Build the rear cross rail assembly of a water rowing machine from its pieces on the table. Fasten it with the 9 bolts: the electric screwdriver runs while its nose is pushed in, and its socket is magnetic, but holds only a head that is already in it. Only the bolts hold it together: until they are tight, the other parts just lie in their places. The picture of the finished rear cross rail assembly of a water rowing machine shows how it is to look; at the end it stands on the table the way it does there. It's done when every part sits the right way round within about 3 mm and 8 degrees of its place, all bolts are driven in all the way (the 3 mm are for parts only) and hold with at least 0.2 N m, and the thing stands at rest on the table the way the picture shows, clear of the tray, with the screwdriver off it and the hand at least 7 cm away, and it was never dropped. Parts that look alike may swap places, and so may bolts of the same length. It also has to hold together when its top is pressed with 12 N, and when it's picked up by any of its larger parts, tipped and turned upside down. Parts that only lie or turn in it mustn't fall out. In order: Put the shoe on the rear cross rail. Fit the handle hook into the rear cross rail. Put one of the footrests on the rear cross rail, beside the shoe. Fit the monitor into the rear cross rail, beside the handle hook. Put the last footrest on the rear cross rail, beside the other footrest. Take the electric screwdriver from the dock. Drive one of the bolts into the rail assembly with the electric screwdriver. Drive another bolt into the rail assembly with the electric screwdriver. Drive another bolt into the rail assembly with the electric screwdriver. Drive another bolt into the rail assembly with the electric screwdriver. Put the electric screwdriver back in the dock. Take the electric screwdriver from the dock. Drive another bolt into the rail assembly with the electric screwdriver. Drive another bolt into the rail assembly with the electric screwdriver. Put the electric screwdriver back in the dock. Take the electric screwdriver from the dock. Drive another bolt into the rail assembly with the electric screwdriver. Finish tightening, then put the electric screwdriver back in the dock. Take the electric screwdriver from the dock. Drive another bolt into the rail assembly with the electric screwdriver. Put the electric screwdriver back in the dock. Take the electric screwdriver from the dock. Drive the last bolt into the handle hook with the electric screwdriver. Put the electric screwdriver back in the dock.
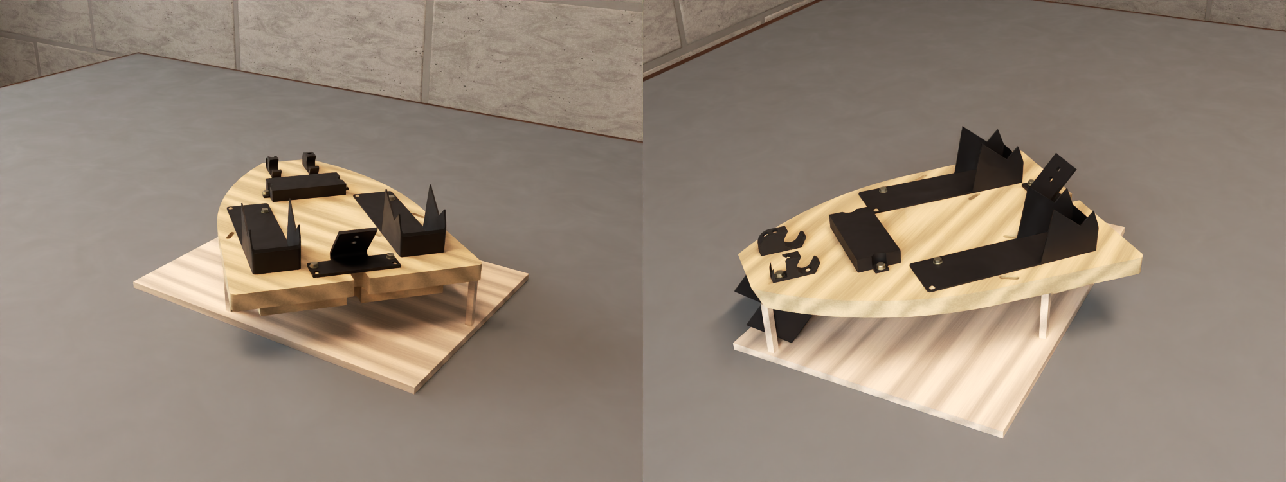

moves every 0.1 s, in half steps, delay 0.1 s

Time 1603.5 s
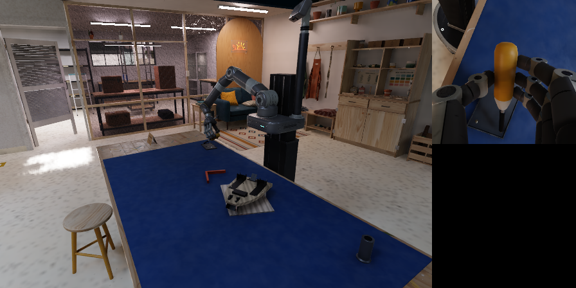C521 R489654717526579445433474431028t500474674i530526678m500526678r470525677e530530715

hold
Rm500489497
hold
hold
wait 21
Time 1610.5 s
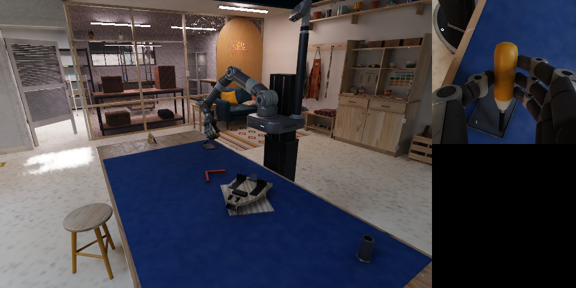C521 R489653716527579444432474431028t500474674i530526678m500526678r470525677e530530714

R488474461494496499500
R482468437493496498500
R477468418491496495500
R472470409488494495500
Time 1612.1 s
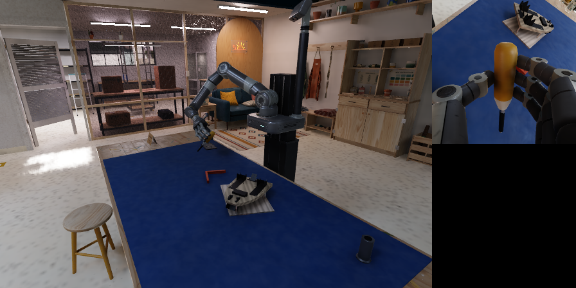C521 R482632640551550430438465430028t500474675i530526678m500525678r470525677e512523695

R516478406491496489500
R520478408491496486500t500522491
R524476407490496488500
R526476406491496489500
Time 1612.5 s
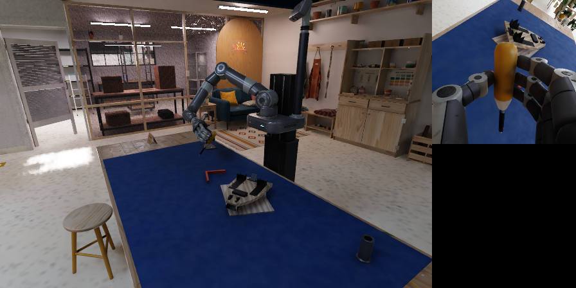C521 R486627619558540429437466430028t500474675i530526678m500525678r470525677e507523688

R529474409493496488500
R533476411494496487500
R538478411494496487500
R542478413494496487500
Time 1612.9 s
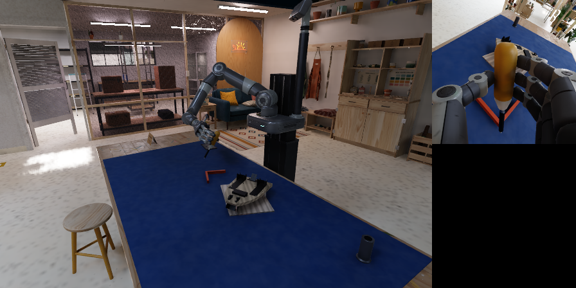C521 R494621598564531430437470429028t500474675i530526678m500525678r470525677e503524681

R545478416494496487500
R549480421494496487500
R553480420496496485500
R556480420497496484500
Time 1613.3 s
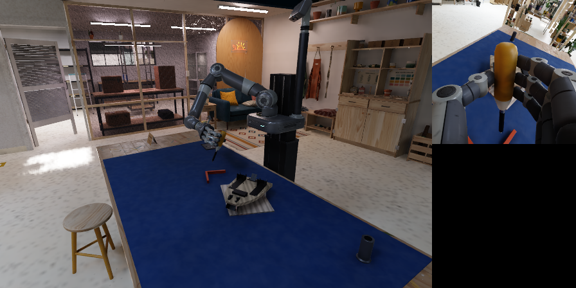C521 R505617579570521432437474427028t500474675i530526678m500525678r470525677e498525673

R556482423499498486500
R557484427499498486500
R561486429499498486500
R565488431500498484500
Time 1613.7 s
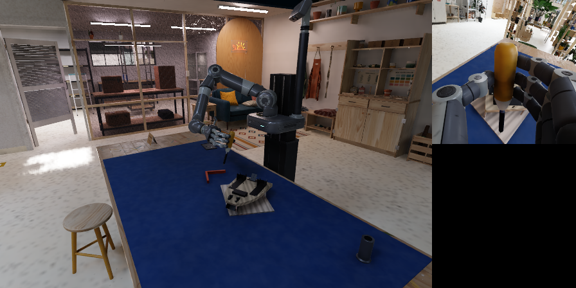C521 R518613562574512433436481426028t500474675i530526678m500525678r470525677e494528665

R570490434500498484500
R574492439501498486500
R578496441504498486500
R581502444504498486500e485520450
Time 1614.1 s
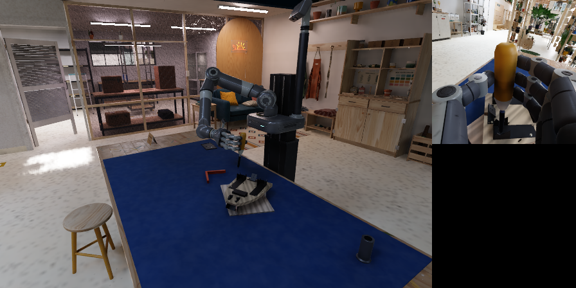C521 R532611550576505435436488424028t500474675i530526678m500525678r470525677e491531658

R580508449504500486500
R569518458505500488500
R555530470505500491500
R535538479
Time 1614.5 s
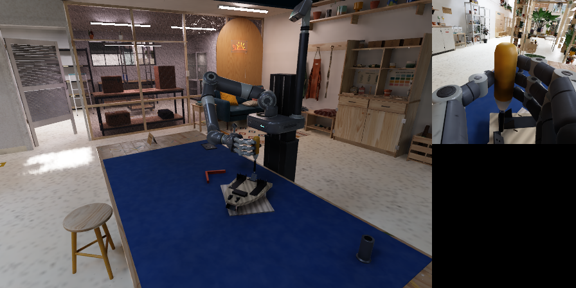C521 R550616538577499436436499423028t500474675i530526678m500525678r470525677e486540645

R518538490502500499500
R507532496i500486495
R503524497
R502514499
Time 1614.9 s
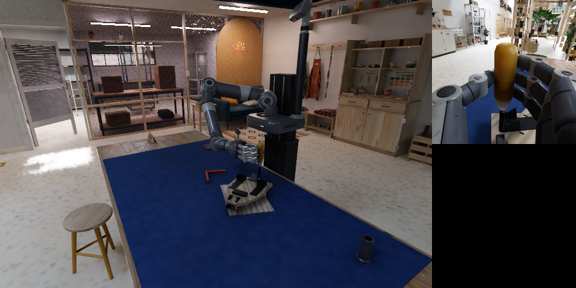C521 R553623536577498437437500423028t500474675i530525677m500525678r470525677e484548642

R500508500i500487496
hold
R500500500
hold
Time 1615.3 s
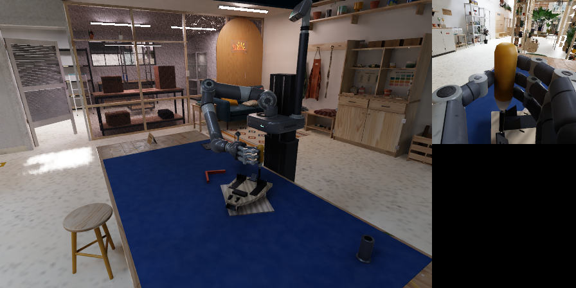C521 R553624536577499436436500423028t500474675i530525677m500525678r470525677e484548642

hold
hold
hold
hold
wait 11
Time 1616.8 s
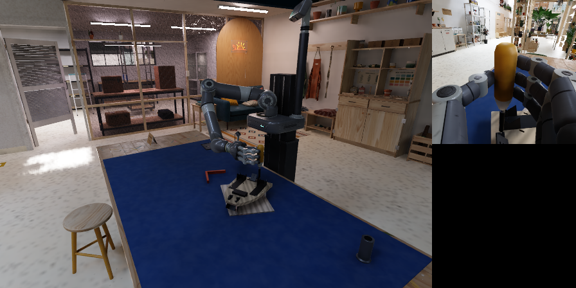C521 R553624536577499436436500423028t500474675i530525677m500525678r470525677e484548642

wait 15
Rt500523491
hold
hold
hold
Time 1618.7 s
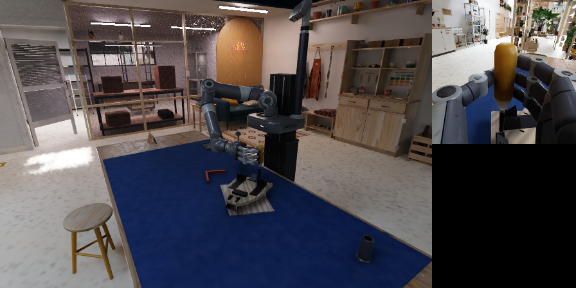C521 R553624536577499436436500423028t500474675i530525677m500525678r470525677e484548642

hold
hold
Rr500488496
hold
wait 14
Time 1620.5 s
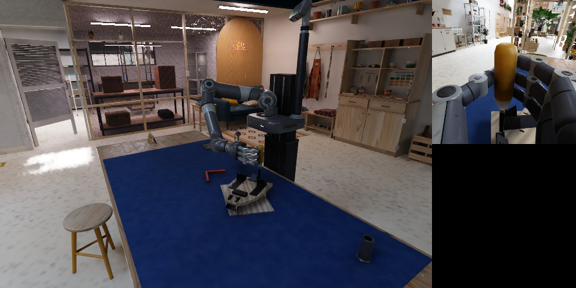C521 R553624536577499436436500423028t500474675i530525677m500525678r470525677e484548642

hold
hold
hold
hold
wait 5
